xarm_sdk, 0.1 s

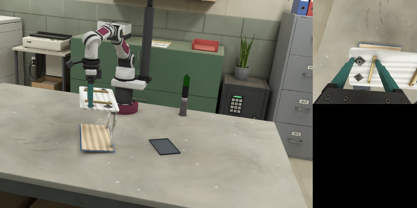R 531 3 215, 0 0 -100, -92 -40 0, 65. Camera 1778 473 669, -94 -15 -32, -19 98 9
arm.set_servo_cartesian([530.9, 2.9, 215.0, 179.9, 0.1, -66.2])
arm.set_gripper_position(695)

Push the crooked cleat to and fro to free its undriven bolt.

arm.set_servo_cartesian([530.2, 3.2, 209.2, 179.9, 0.1, -66.2])
arm.set_gripper_position(284)
